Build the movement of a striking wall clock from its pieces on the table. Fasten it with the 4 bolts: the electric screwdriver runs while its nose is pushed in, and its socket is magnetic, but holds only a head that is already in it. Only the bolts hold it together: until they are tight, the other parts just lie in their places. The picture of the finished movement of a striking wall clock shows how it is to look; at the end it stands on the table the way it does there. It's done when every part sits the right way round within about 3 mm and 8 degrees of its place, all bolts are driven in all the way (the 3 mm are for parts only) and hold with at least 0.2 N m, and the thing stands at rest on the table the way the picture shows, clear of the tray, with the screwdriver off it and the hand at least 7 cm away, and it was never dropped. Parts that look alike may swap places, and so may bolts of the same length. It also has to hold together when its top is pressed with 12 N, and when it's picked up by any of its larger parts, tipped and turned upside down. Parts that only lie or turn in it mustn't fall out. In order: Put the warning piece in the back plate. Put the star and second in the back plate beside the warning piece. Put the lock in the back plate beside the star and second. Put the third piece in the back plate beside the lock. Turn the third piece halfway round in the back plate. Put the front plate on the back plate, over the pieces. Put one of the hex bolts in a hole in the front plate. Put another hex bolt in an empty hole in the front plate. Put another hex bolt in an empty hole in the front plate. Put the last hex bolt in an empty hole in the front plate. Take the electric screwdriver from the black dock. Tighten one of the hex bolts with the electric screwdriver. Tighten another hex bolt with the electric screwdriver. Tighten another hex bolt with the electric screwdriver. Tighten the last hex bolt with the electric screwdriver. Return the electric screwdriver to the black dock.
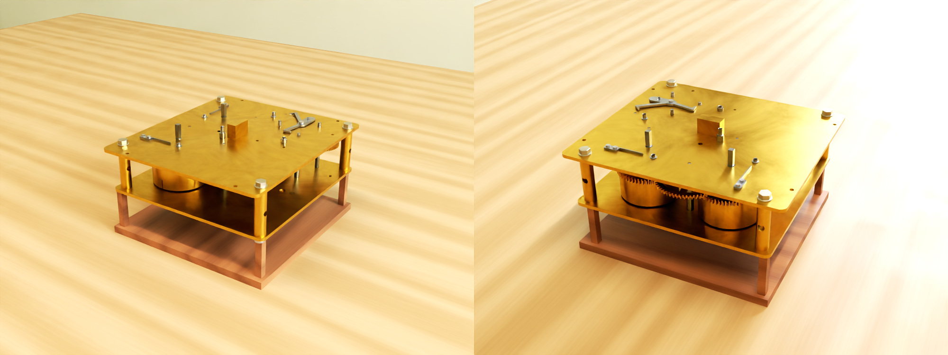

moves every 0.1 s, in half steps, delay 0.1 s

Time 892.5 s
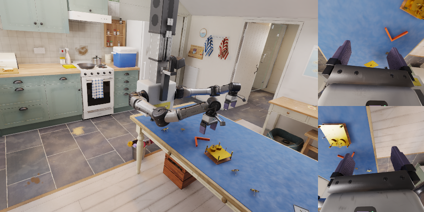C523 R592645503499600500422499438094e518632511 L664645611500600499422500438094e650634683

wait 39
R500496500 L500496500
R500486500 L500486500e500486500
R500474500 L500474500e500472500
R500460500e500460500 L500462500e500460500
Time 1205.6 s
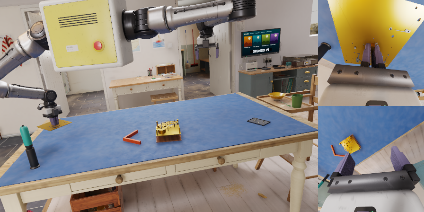C517 R566532554507599515594499466094e578479463 L332609568499600500560501580008e291528509

B502497440
B501496434
B502495429
B503495425
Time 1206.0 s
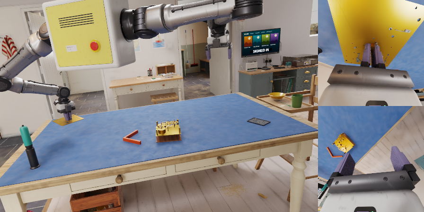C517 R575532532509599514587499452094e573479443 L346609582499600500572501569008e296528528

B503495421
B503496419
B503496419
B504496418
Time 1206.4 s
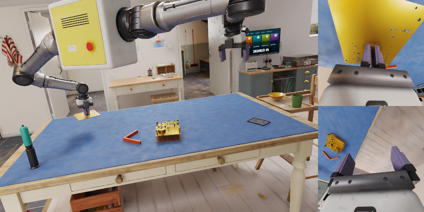C517 R582532497512599512574499433094e560479412 L371610599499600500586501551008e310528559

B504496420
B504496422
B504497425
B504498430
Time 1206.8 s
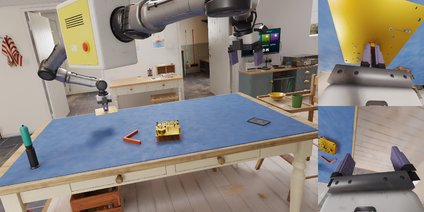C517 R580532457515599508553499415094e532479378 L404610612499600500597501526008e337528593

B504498436
B503498442
B503498449
B503499457
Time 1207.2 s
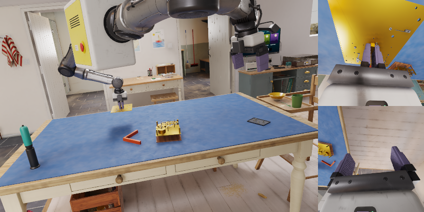C517 R573532434516599506538499408094e516479366 L426609616499600500600501509008e353528606

B502500466
B501499475
B501499484
B501500493
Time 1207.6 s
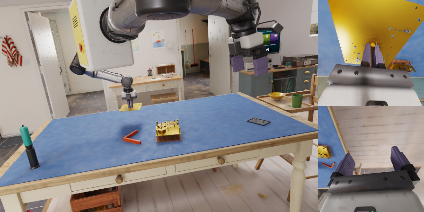C517 R567532420516599504528499404094e503479358 L440609617499600501600501498008e366528614

hold
hold
hold
hold
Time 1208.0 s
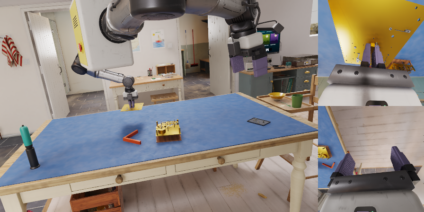C517 R566532418516599503527499404094e501479358 L442609617499600500600501497008e368528615

hold
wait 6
L504496498500504500500
L508496491500514500500
L516498484500524500500
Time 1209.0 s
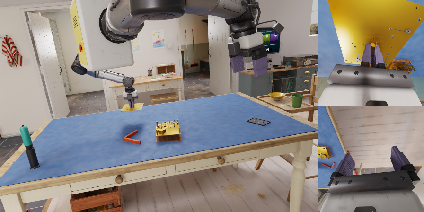C517 R566532418516599503527499404094e501479358 L442609617499600500600501496008e368528615

L522498478500532500500
L524498475500536500500
L524496475500536500500
L523496472500536500500
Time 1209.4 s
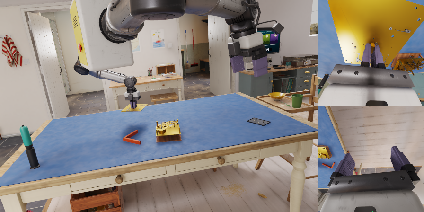C517 R566532418516599503527499404094e502479358 L447610612499600501596501471008e373531618

L525496474500536500500
L525496474500538500500
L525496474501538498500
L525496474499536497500
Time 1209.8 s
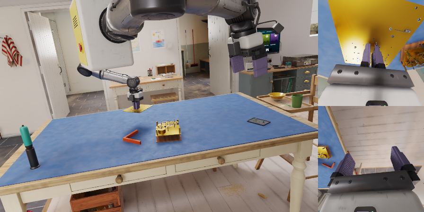C517 R566532418516599503527499404094e502479358 L452609606500600501584501445008e378534619

L525496474498536499500
L524496475500536500500
L524496475500538500500
L523496472500538500500
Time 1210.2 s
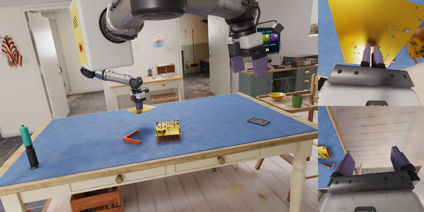C517 R566532418516599503527499404094e502479358 L457609600500600501565500424008e383538619

L525496474500536500500
L525496474500536500500
L523496472500536500500
L523496472500536500500
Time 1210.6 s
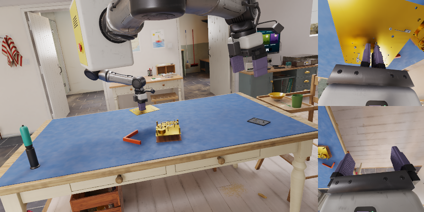C517 R566532418516599503527499404094e502479358 L462609595500600500544500410008e387541619

L523496472498538499500
L525498474499538497500
L526498476501536498500
L526498476500536500500
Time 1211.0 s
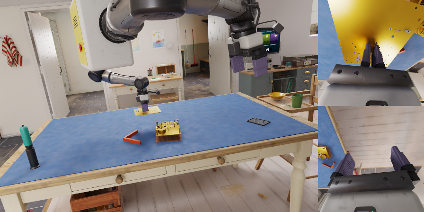C517 R566532418516599503527499404094e502479358 L467609589501600500517500401008e393544618

L525496474500538500500
L525496474500538500500
L525496474500536500500
L527496475500536500500
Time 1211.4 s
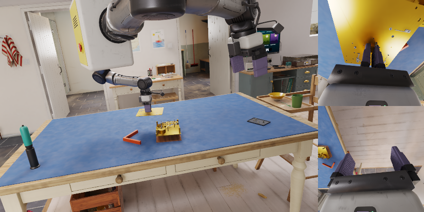C517 R566532418516599503527499404094e501479358 L473609582501600500485500401008e402549617

L524496475500536500500
L524496475498536499500
L524496475498538499500
L525496474500538500500
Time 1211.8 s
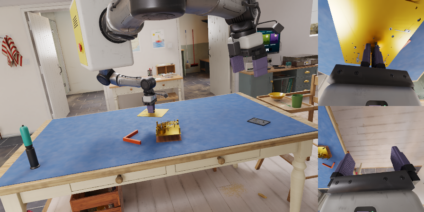C517 R566532418516599503527499404094e502479358 L478609577500600500462500407008e407551617

L523496472500536500500
L525498474500536500500
L525498474500538500500
L525496474498538499500
